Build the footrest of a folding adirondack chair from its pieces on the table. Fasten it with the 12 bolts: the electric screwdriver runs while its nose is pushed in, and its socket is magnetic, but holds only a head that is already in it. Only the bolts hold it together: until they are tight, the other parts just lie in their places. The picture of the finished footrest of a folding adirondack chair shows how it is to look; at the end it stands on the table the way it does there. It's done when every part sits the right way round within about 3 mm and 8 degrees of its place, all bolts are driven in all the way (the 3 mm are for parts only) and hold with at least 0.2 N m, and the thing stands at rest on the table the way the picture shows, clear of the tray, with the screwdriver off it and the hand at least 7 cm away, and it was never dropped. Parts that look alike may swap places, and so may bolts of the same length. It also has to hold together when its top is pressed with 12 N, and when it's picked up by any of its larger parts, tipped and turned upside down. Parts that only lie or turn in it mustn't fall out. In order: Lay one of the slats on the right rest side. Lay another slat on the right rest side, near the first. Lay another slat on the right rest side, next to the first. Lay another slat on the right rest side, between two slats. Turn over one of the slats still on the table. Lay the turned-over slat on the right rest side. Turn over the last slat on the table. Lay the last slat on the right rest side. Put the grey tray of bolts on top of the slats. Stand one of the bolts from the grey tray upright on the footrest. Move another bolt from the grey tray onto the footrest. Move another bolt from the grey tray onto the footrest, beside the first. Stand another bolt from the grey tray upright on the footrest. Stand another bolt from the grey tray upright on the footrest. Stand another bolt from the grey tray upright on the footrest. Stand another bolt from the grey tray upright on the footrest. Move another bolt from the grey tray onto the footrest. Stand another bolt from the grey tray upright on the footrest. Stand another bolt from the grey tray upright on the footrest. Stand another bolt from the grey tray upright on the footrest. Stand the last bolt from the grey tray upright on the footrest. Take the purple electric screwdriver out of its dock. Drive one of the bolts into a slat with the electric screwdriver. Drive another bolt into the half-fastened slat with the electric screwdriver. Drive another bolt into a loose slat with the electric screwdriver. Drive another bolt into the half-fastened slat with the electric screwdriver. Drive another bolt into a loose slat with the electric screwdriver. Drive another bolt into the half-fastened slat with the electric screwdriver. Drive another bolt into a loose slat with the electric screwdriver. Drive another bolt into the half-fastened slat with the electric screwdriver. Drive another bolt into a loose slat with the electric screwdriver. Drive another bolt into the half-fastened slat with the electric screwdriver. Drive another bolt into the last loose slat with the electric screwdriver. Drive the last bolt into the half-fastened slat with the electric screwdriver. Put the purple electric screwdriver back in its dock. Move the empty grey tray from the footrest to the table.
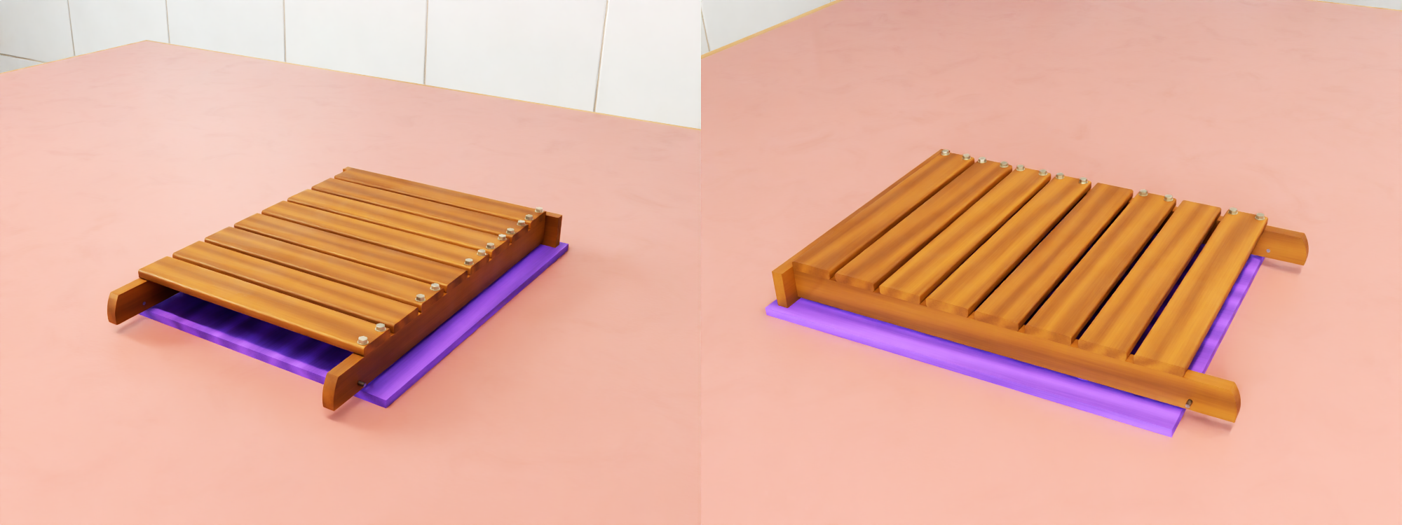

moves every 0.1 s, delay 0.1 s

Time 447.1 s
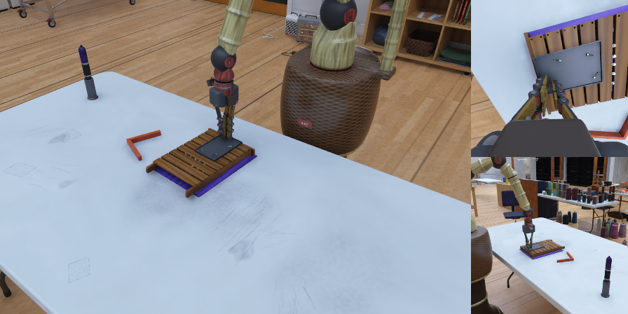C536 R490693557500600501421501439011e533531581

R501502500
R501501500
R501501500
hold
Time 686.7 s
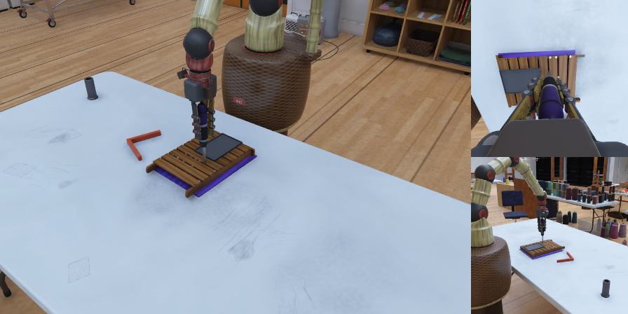C536 R474668519499600500434500425030e503528592

hold
hold
hold
hold
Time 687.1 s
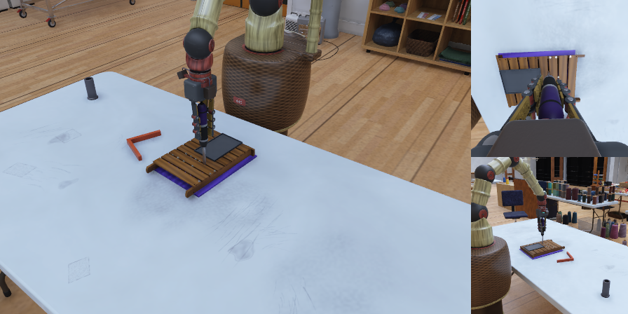C536 R474668519499600500434500425030e503528592

hold
hold
hold
hold
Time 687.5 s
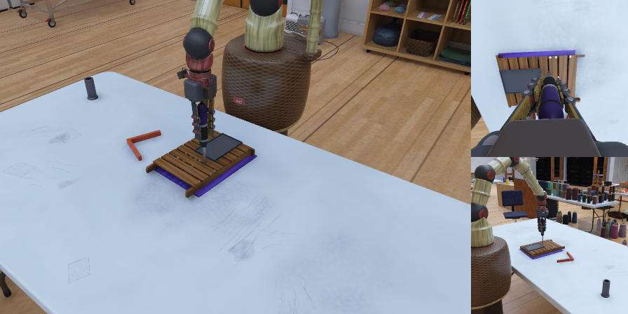C536 R474668519499600500434500425030e503528592

hold
hold
R500501503
R500496502
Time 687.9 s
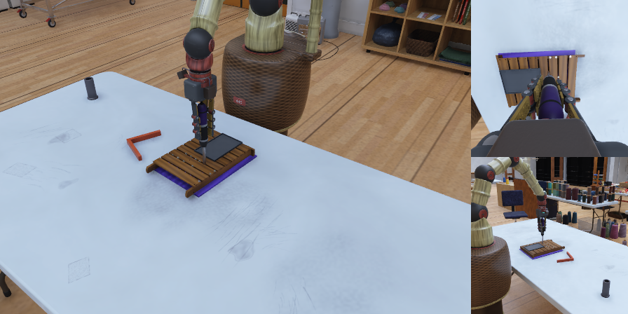C536 R474668519499600500434500425030e503528592

R500489502
R500483502
R499478498
R497481488
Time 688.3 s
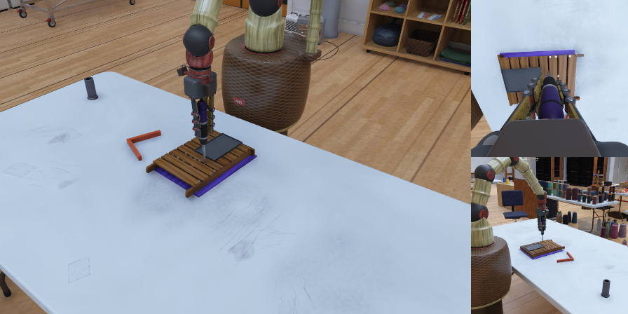C536 R474664519499600501434500425030e504526594

R494488475
R491494461
R489498456
R490499461
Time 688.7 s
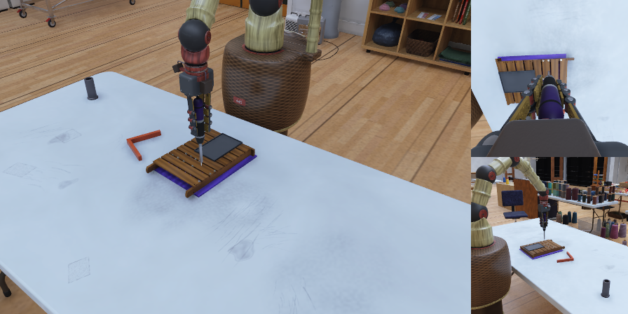C536 R472659509499600501434501425030e503529589

R492500470
R496500480
R498501488
R499502495
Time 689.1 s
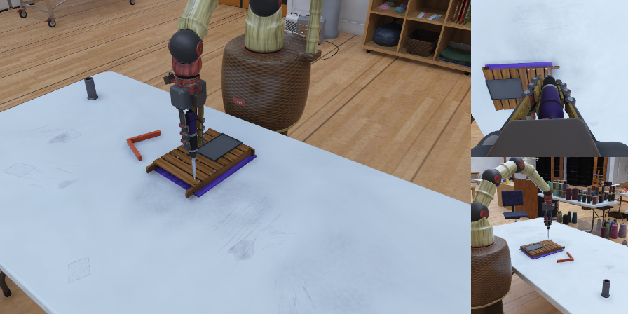C536 R468661494499600501434501425030e501537580

R499502498
hold
hold
R500497502
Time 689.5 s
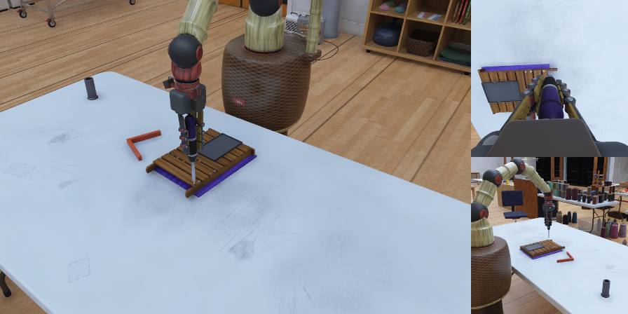C536 R468663492499600501434500425030e500539578

hold
hold
hold
hold
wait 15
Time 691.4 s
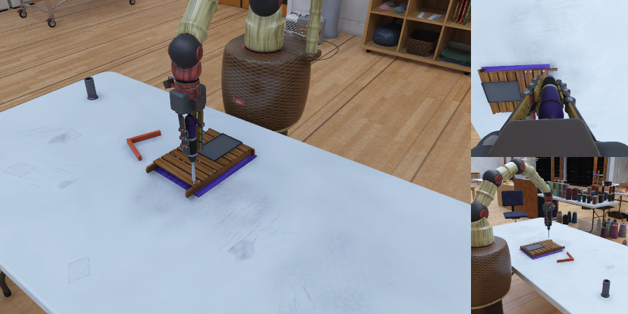C536 R468663492499600501434500425030e500539578

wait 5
R500497502
hold
R500498502
R500499502
R499500501
R499500501
hold
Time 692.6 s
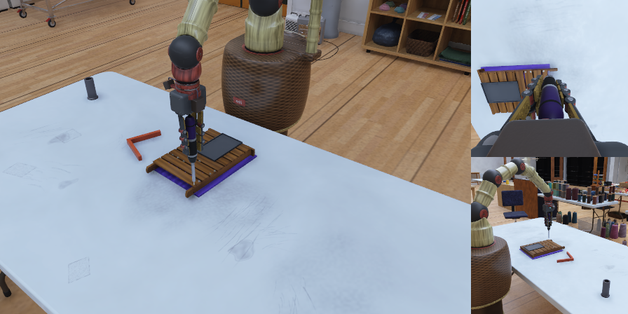C536 R468663492499600501434500425030e500540578

R500500502500500500500
hold
hold
hold
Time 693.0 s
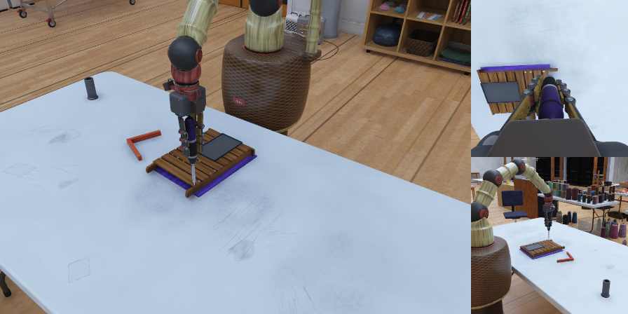C536 R468664492499600501434500425030e500540578

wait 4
R500498501
R500500501
R500503502
R499504502
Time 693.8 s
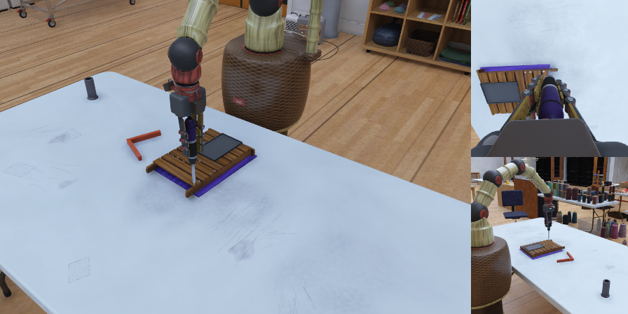C536 R468665492499600501434500425030e500541578

R499504502
R500505502
R500504502
R500504501
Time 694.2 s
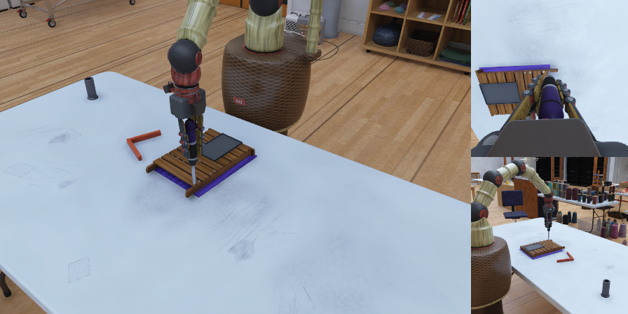C536 R468666492500600501434501425030e499542577

hold
hold
R500503502
R500504503
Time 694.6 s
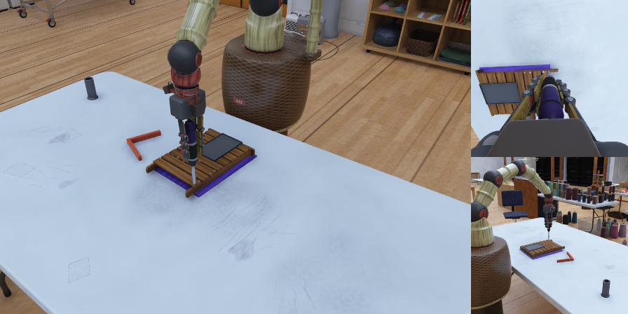C536 R468666492500600502434501425030e499543576

hold
hold
R500504502
hold
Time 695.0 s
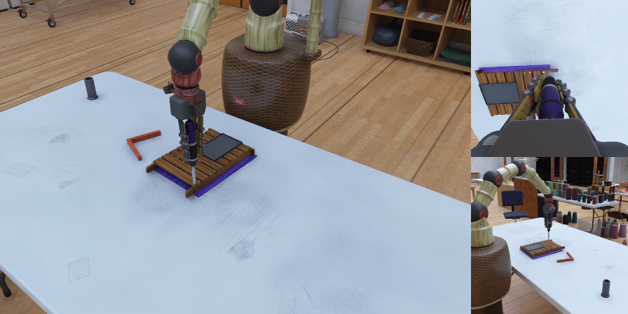C536 R468667492500600501434501425030e499543577

hold
hold
hold
R500504502
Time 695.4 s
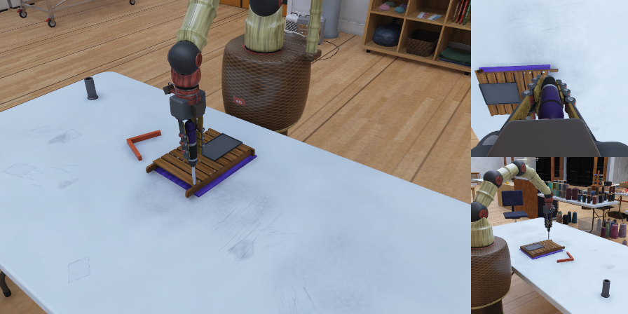C536 R468667492500600501434501425030e499543576

hold
hold
hold
hold
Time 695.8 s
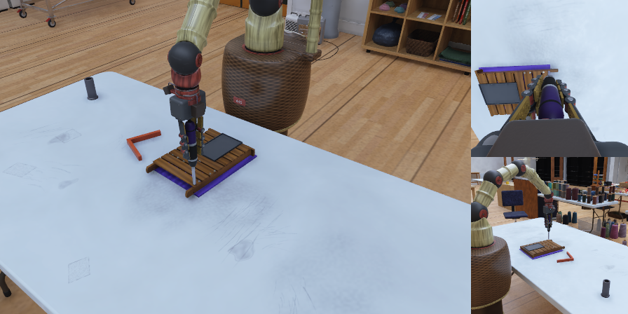C536 R468667492500600502434501425030e499543576

R500504502
hold
hold
R500504503
